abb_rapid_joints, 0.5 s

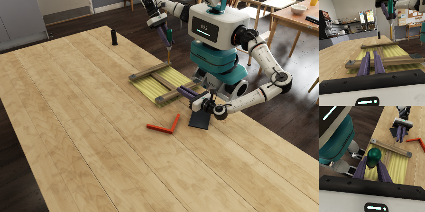R joints 119 62 -97 122 -42 70 135, 316 -99 218, -14 61 -78, 97 23 0, 32. L joints 61 67 -88 93 0 60 -118, 438 149 86, 7 -100 -3, -100 -7 -1, 13. Torso joints 224. Base. Camera 1138 889 839, -46 -61 -65, -80 60 -1
T_ROB_R: MoveAbsJ [119.3,61.9,-96.8,122.0,-41.6,70.1,134.7], vmax, fine, tool0;
T_ROB_R: g_MoveTo 32.0;
T_ROB_L: MoveAbsJ [60.7,67.3,-88.1,93.1,-0.1,59.8,-117.6], vmax, fine, tool0;
T_ROB_L: g_MoveTo 12.9;
Set_torso [224.0];
Set_base [0.0,0.0,0.0];

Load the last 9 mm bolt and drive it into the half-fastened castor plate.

T_ROB_R: MoveAbsJ [118.1,73.1,-96.4,127.2,-41.4,76.0,129.1], vmax, fine, tool0;
T_ROB_R: g_MoveTo 0.0;
Set_base [0.1,0.0,0.0];
